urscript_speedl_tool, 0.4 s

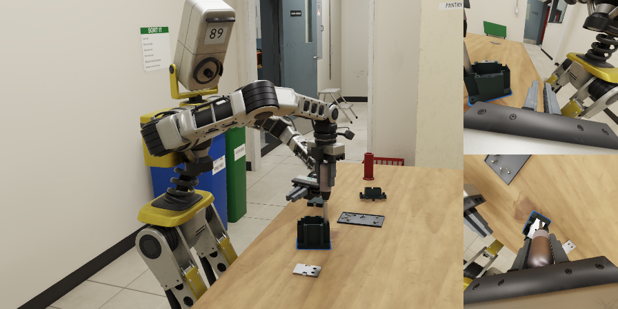R 260 462 1414, 0 100 0, 58 0 -81, 35. L 173 565 1567, -69 16 -70, -71 0 70, 12. Base. Camera 667, -1 25 97, 100 6 0

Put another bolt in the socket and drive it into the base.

speedl(in_tool([-0.002, 0.000, 0.003, 0.00, 0.00, 0.00]), a=5) # right
rq_move(203) # right
speedl(in_tool([0.000, 0.000, 0.000, 0.00, 0.00, 0.00]), a=5) # left
rq_move(227) # left
set_base([0.000, 0.000, 0.000])
